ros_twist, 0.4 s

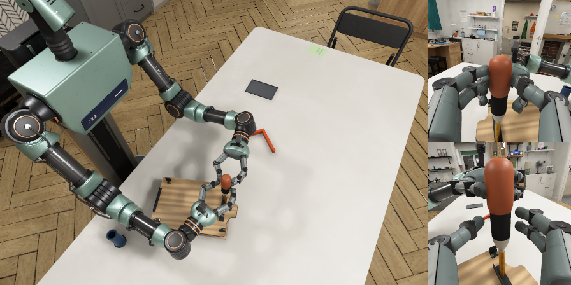R 620 -26 212, 13 99 -3, 99 -13 -1, 44, tips 0 -31 145, 12 30 147, -12 30 147. L 622 -10 257, 21 -98 0, -98 -21 3, 26, tips 0 22 144, 12 -21 146, -12 -21 146. Base. Camera 833 -365 1088, -32 46 -83, 86 51 -5

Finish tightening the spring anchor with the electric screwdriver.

right_twist: {linear: {x: -0.001, y: 0.000, z: 0.013}, angular: {x: 0.00, y: 0.00, z: -0.13}}
right_gripper: {position: 0.044}
right_thumb: {thumb_x: 0.000, thumb_y: 0.000, thumb_z: 0.000}
right_index: {index_x: 0.000, index_y: 0.000, index_z: 0.000}
right_middle: {middle_x: 0.000, middle_y: 0.000, middle_z: 0.000}
left_twist: {linear: {x: 0.001, y: 0.001, z: 0.012}, angular: {x: 0.00, y: 0.00, z: -0.14}}
left_gripper: {position: 0.011}
left_thumb: {thumb_x: 0.000, thumb_y: 0.000, thumb_z: 0.000}
left_index: {index_x: 0.000, index_y: 0.000, index_z: 0.000}
left_middle: {middle_x: 0.000, middle_y: 0.000, middle_z: 0.000}
cmd_vel: {linear: {x: 0.000, y: 0.000}, angular: {z: 0.000}}
